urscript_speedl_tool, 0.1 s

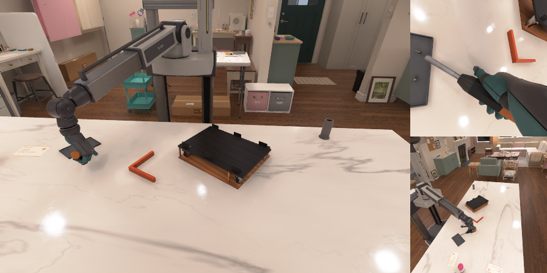R -505 544 700, -49 85 -21, 85 52 12, 0, tips 65 96 79, 21 40 86, 5 32 79, -11 31 74, -28 38 72. Base. Camera 573, 0 52 86, 100 1 0

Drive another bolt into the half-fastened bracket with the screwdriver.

speedl(in_tool([0.019, 0.003, 0.008, 0.00, 0.00, 0.00]), a=5)
rq_move(255)
set_thumb([0.000, 0.000, 0.000])
set_index([0.000, 0.000, 0.000])
set_middle([0.000, 0.000, 0.000])
set_ring([0.000, 0.000, 0.000])
set_little([0.000, 0.000, 0.000])
set_base([0.000, 0.000, 0.00])
